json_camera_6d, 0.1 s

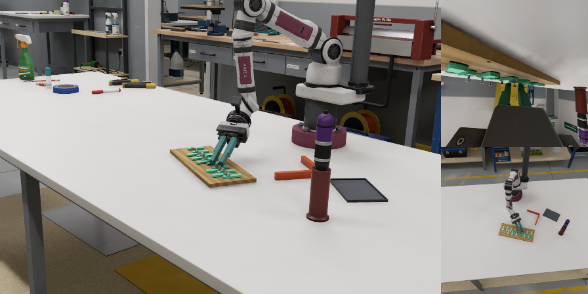R -6 35 1408, -35 65 -68, 93 13 -36, 14. Camera 1213, 2 -96 -27
{"arm": {"position": [-0.006, 0.035, 1.408], "rotation": [0.144, 0.749, 0.647, 0.926, 0.128, -0.355], "gripper": 0.014}}

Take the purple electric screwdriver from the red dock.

{"arm": {"position": [-0.006, 0.029, 1.406], "rotation": [0.144, 0.749, 0.647, 0.926, 0.129, -0.355], "gripper": 0.014}}
